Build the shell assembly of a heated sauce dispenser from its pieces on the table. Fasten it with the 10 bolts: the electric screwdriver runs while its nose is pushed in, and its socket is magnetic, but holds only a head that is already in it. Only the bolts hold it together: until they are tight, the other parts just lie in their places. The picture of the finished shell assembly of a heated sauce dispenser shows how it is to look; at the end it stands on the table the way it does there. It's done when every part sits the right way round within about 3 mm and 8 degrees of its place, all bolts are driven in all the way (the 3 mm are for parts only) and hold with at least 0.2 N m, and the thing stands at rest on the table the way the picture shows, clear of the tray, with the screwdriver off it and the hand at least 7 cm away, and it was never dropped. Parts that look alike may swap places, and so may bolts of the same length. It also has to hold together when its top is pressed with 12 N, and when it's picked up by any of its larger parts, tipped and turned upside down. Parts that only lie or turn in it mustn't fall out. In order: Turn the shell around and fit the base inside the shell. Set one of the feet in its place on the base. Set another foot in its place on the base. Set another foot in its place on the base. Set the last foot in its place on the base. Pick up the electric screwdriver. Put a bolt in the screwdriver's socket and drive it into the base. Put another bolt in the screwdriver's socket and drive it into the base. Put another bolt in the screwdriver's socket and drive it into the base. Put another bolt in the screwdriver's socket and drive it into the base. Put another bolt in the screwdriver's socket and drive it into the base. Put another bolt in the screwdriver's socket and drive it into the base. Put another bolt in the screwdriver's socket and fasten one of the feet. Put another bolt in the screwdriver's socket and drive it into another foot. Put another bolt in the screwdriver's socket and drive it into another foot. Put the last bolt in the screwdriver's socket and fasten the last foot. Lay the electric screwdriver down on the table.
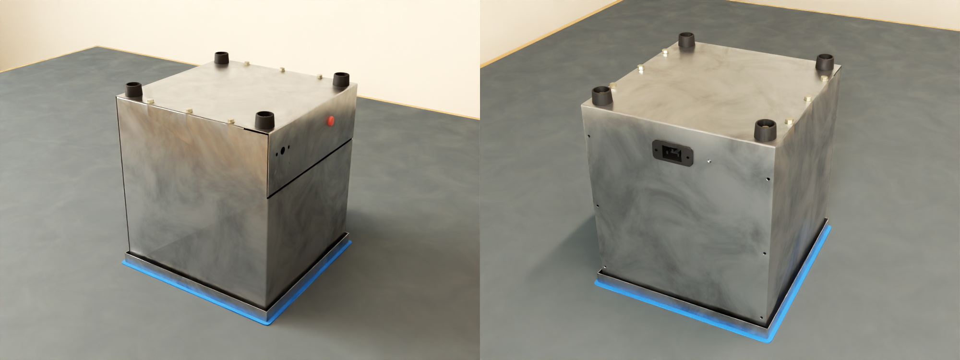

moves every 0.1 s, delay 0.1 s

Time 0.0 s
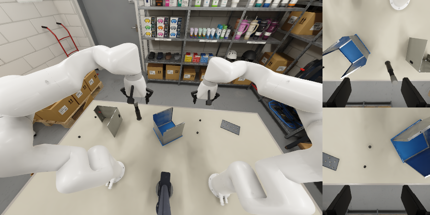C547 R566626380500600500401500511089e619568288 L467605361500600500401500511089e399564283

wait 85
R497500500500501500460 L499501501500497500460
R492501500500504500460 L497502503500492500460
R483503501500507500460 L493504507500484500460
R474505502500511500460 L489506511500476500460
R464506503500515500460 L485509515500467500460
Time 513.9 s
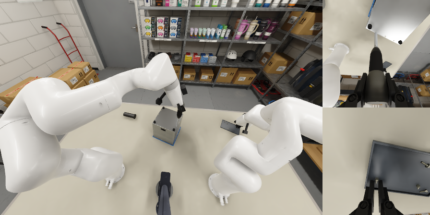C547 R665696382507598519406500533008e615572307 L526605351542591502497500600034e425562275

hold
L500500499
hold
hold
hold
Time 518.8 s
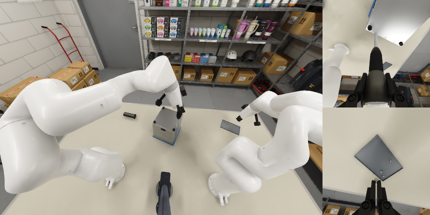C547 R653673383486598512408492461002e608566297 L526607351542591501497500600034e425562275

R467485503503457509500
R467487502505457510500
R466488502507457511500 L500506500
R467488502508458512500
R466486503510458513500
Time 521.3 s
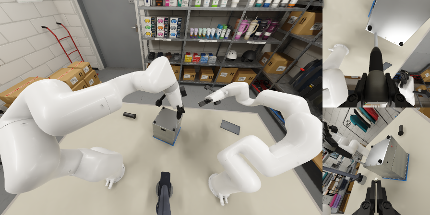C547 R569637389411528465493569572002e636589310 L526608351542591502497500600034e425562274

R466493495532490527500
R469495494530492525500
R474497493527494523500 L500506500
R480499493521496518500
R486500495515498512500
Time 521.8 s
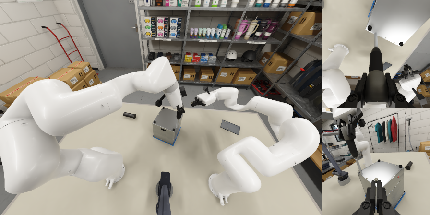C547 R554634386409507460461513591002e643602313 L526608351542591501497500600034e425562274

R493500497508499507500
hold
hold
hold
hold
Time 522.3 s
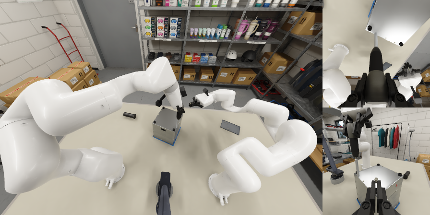C547 R551634385409503459459500591002e645606314 L526608351542591501497500600034e425562274

hold
hold
hold
hold
hold
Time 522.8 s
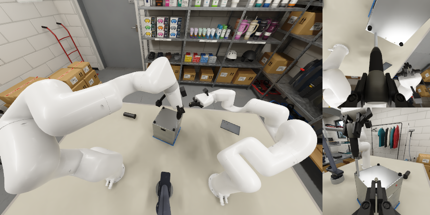C547 R551634385409503459459500591002e645606314 L526608351542591502496500600034e425562274

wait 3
R496501498 L500504500
R490501496 L500503500
R480502491 L500501500
R472502488 L500499500
R463504483 L499493501
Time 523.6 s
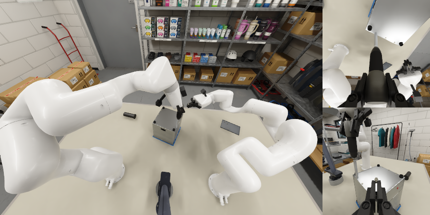C547 R546635383409503459459500591002e645606314 L526608351542591502497500600034e425562274

R457504480 L498486503
R454505479 L496475508
R458504481 L493467513
R465504485 L489468520
R471502487 L486465528
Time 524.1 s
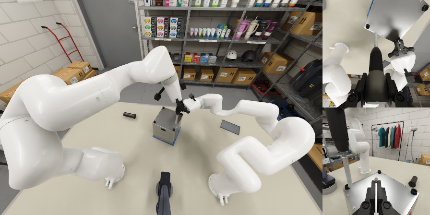C547 R525637373409503459459501591002e642604317 L524598354542591502497500600034e426562276

R482502493 L485468530
R488501495 L486474529
R494501498 L490481522
R498500499501500500500 L492487517
L496492509
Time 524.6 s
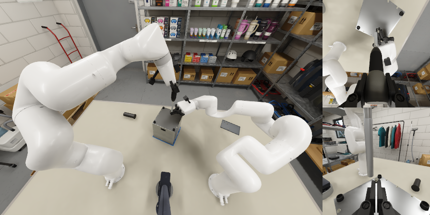C547 R517638370409503459459500591002e640603319 L517585368542591501497500600034e428560286

L499497503
L500499500
hold
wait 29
R500500500500500500508
L500501499
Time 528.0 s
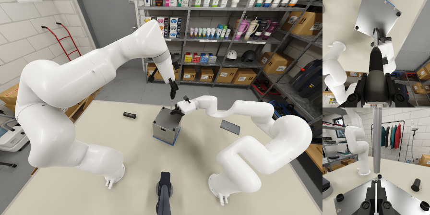C547 R517638370409503459459500591002e640603319 L516584369542591502497500600034e428560288

L500503498
L501505497
L501505497
L500506497
L500505499
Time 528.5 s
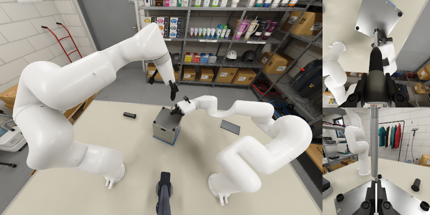C547 R517638370409503459459500591002e640603319 L517586368542591501497500600034e428560287

L500505500
L500506500
L500505499
hold
L500498500
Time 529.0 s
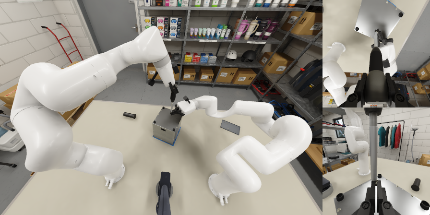C547 R517638370409504459459500591002e640603319 L517588368542591502497499600034e427560286

L500494501
L500492502
L500493504
hold
R500500500
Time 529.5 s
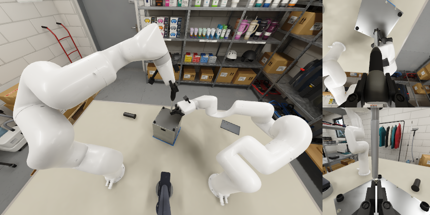C547 R517638370409503459459500591002e640603319 L517586369542591502497500600034e428560287

L500498500
hold
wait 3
L500500500
L499502499
L498504499
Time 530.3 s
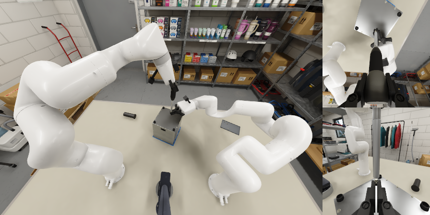C547 R517638370409503459459500591002e640603319 L517586369542591502497500600034e428560287

L498505500
L499506500
L500507500
L500507499
hold
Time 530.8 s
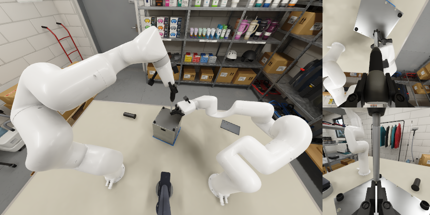C547 R517638370409504459459500591002e640603319 L516588369543590502497500600034e427560286

L500505500
hold
L500504500
L500502500
L500500501
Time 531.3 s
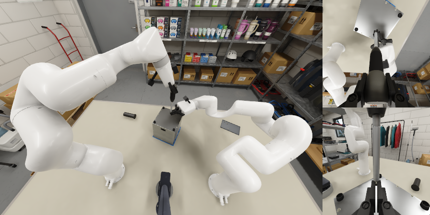C547 R517638370409504459459500591002e640603319 L516588369543590502497500600034e427560286

hold
hold
L500503500
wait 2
L500502500
L500498500
L500494500
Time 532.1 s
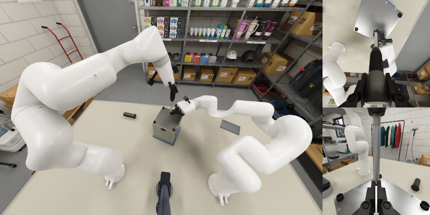C547 R517638370409504459459500591002e640603319 L516588369542591502497500600034e427560286

L500493500
L500493500
hold
hold
hold
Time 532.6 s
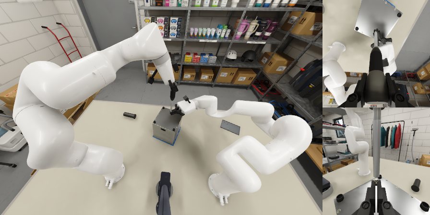C547 R517638370409503459459500591002e640603319 L516586369542591502497500600034e428560287

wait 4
L500500500
L500502499
L500505499
L500506500
L500507500
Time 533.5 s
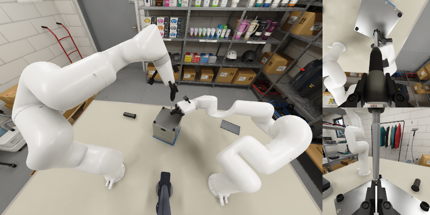C547 R517638370409503459459500591002e640603319 L516587369542591502497500600034e427560287

L499507500
L500507500
hold
L500505500
hold
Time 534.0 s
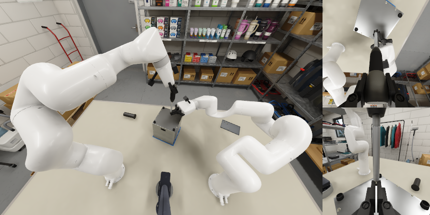C547 R517638370409504459459500591002e640603319 L516589369543590502497500600034e427560286

L500503500
L500501501
L500500501
hold
hold
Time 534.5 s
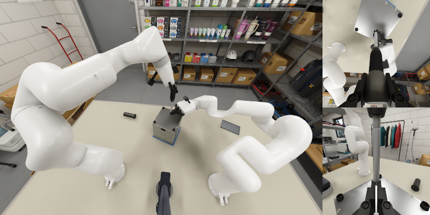C547 R517638370409504459459500591002e640603319 L516588369542591502497500600034e427560286

L500501500
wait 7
R500500500500500500510
L500499500
L500497500
hold
R500500501
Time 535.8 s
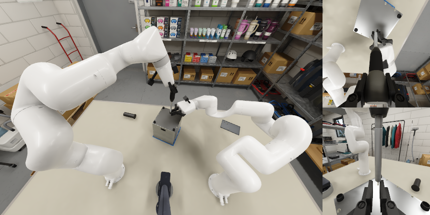C547 R517638370409504459459500591016e640603319 L516588369542591502497500600034e427560286

hold
R501500501
R506500502
R513500506 L499499500
R523499510 L494500498
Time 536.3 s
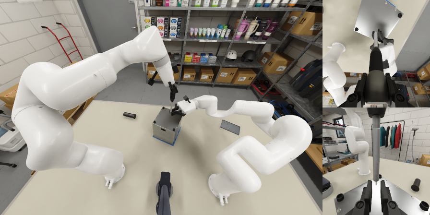C547 R518638370409504459459500591016e641603319 L516588369542591501497500600034e427560286

R531497513500500499500 L488502496
R539498516501500497500 L478504493
R544499517502500494493 L469507491
R545501517503499491500 L461508488
R542503515504499488500 L460510487
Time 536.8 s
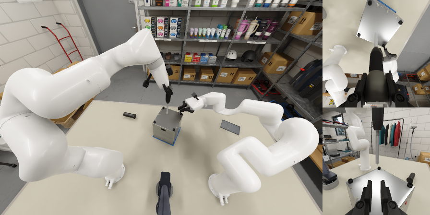C547 R534637377409508460460500592016e643602314 L508590366543590502497500600034e425561279

R540506512506499484500 L461511488e495509471
R540509511506499482500 L468511490
R540511509507499481500 L476509493
R540515508507499482500 L486506496
R541517508507500481500 L493503499
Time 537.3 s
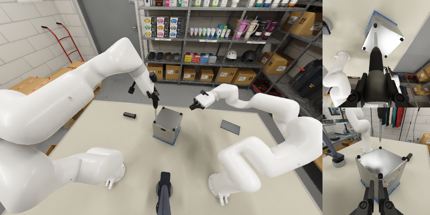C547 R555641383415536461459502591008e640593309 L491595361543590502497500600034e422565265

R538519505506500482500
R538517505507500482500 L500499500
R539518505506500482500
R539517505507500481500
R539519504507500481500
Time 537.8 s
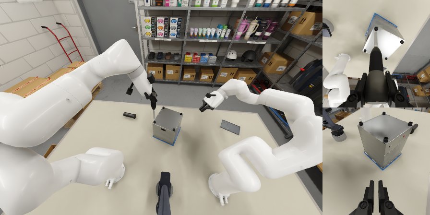C547 R576650387431565468461504592008e636585304 L489596360542591502497500600034e422566264

R540519505507500482500
R539518505507500482500
R538517506507500482500
R539518505507501481500
R539518505507501482500
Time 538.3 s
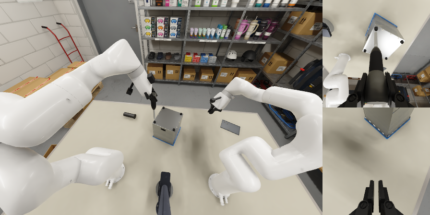C547 R597659390456587478463504593008e630578300 L489596360542591502497500600034e422566264

R539517505508501482500
R539517505508500482500e490491493
R539517505508500481500
R540518505508501482500
R539518505508501482500
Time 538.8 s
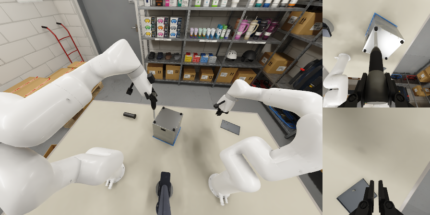C547 R617668392485598490465504594008e625573297 L489596360542591502497500600034e422566264

R539518505508501482500
R537518505508501482500
R535522504508501484500
R530526504507500487500
R524529503505500491500
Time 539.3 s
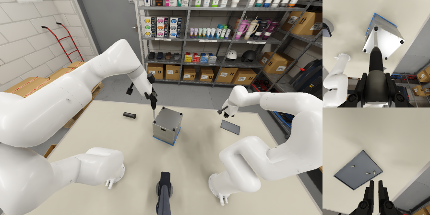C547 R637678395516599504467502595008e621571298 L489596360542591502497500600034e422566264

R517528503503500494500
R509523501
R504516501
R502509500
hold
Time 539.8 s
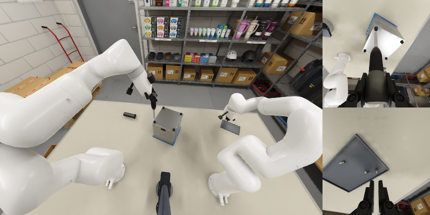C547 R646690396525597508468501595008e625576303 L489596360542591502497500600034e422566264

hold
hold
hold
hold
hold
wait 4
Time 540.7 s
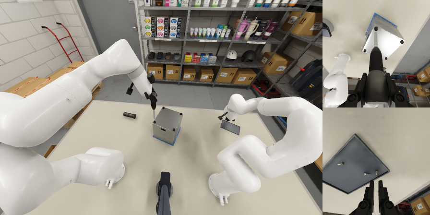C547 R646691396525597508468500595008e626576303 L489596360542591502497500600034e422566264

hold
hold
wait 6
L500501500
R500502500 L500503500
R500505500500501500500e505504501 L500508500
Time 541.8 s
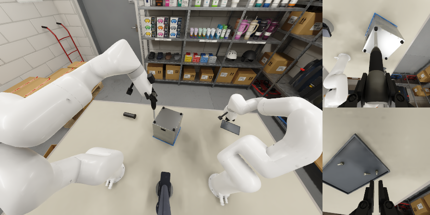C547 R646691396525597508468500595008e626576303 L489597360542591502497500600034e422566264

R499509500 L499511501
R500509500500502500500 L499514500
R499509501 L499511500
R501507500 L500508500
R500506500 L500505500
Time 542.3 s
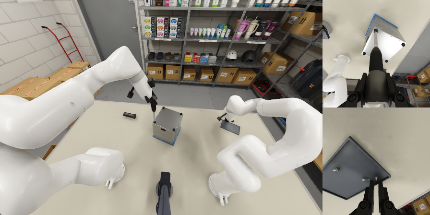C547 R646695396525597507470500595008e628578305 L489602361542591502497500600034e422566263

R500503500 L500504500
R499503500
R499503500 L500501500
L500500500
hold
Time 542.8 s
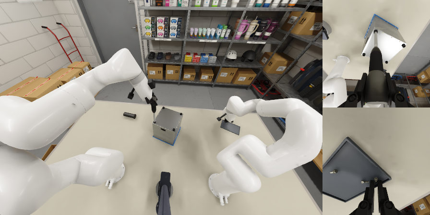C547 R646696396525597508470500595007e628579305 L489604361542591502497500600034e422567263

hold
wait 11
L501500501
L501501501
L500503500
L500502500
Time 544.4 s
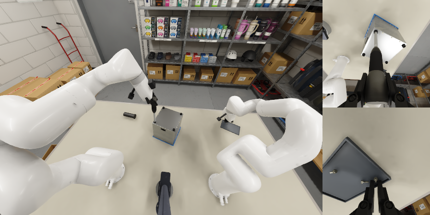C547 R646696396525597508470500595007e628579305 L489605361542591502497500600034e422566263

L500501500
hold
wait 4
R500503499 L499500499
R500504499 L499500498
L499500498
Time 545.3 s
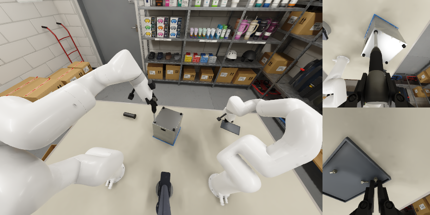C547 R646696397525597508470500595007e628579305 L489605361542591502497500600034e422567263

R500504499500501500492
hold
hold
L501499500
L501499501
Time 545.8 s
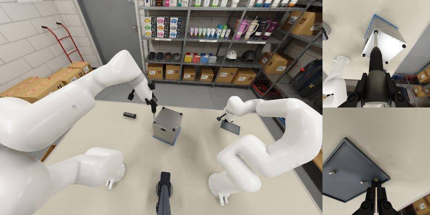C547 R646696397525596508470500596002e628579305 L489605360543590502497499600034e422567262

R500504498 L501499502
L499499502
L498499501
R500504498499500500506 L497499499
R500503498 L499500498
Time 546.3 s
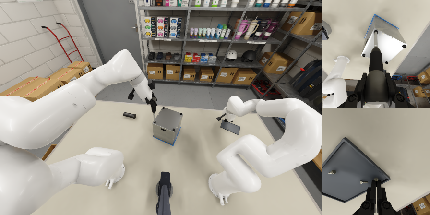C547 R646696397525596508470499596001e628579305 L489605361543590501497500600034e422567263

R500501498 L501500498
R500497498
R500492498 L501500500
R500487499 L500500501
R500486500
